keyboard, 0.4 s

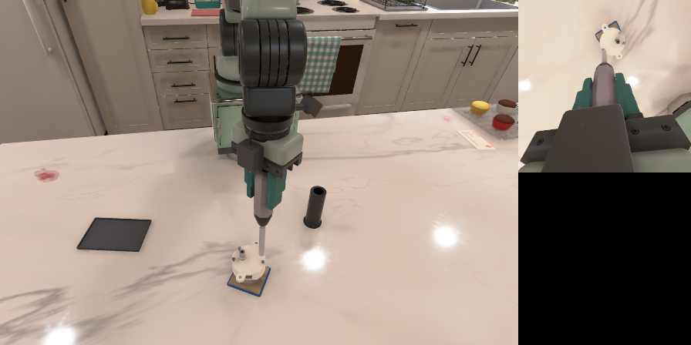R 15 335 353, 0 100 0, -77 0 64, 32. Camera 596, 1 63 77, 100 -2 0

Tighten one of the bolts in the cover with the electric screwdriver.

> a1 f6 s2 x16
